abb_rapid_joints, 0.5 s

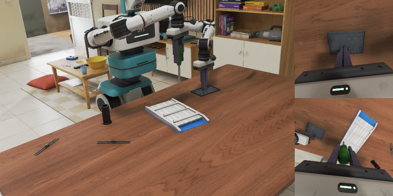R joints 106 9 -83 86 -74 100 -113, 421 14 259, 0 0 -100, 21 -98 0, 35. L joints 66 66 -82 123 74 -84 -125, 361 275 20, 0 0 -100, -4 -100 0, 2. Torso joints 307. Base. Camera 1553 -1097 722, -73 57 -39, 64 77 -7
T_ROB_R: MoveAbsJ [106.1,9.3,-83.3,85.8,-74.3,100.2,-113.2], vmax, fine, tool0;
T_ROB_R: g_MoveTo 34.6;
T_ROB_L: MoveAbsJ [66.4,65.7,-82.1,123.2,74.5,-83.9,-124.7], vmax, fine, tool0;
T_ROB_L: g_MoveTo 2.4;
Set_torso [307.3];
Set_base [0.0,0.0,0.0];

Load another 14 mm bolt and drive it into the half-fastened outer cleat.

T_ROB_R: MoveAbsJ [105.0,0.6,-84.5,78.7,-76.1,98.2,-112.2], vmax, fine, tool0;
T_ROB_R: g_MoveTo 0.0;
T_ROB_L: MoveAbsJ [69.0,68.8,-76.2,125.4,82.5,-84.8,-109.2], vmax, fine, tool0;
T_ROB_L: g_MoveTo 0.0;
Set_base [-0.1,0.0,0.0];
